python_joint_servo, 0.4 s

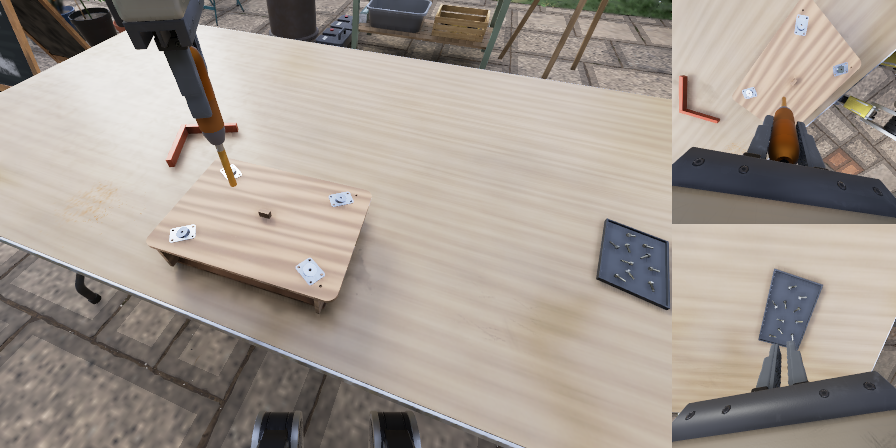R joints 86 89 -87 99 -90 89 14, 362 -491 117, 0 0 -100, -7 -100 0, 10. L joints 116 37 -99 96 -68 95 -22, 443 154 262, 0 0 -100, -99 -17 0, 30. Torso joints 339. Base. Head 0 52. Camera 115 0 445, 62 0 -79, 0 -100 0
right.servo_j([1.506, 1.552, -1.526, 1.721, -1.573, 1.557, 0.238])
right.gripper.move(0.010)
left.servo_j([2.033, 0.647, -1.736, 1.672, -1.194, 1.656, -0.390])
left.gripper.move(0.030)
torso.move(0.339)
base.move(0.000, 0.000, 0.000)
head.move(0.000, 0.907)

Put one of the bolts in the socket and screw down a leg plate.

right.servo_j([1.481, 1.550, -1.537, 1.662, -1.578, 1.511, 0.267])
left.servo_j([2.034, 0.647, -1.735, 1.671, -1.193, 1.658, -0.390])
left.gripper.move(0.000)
head.move(-0.002, 0.907)
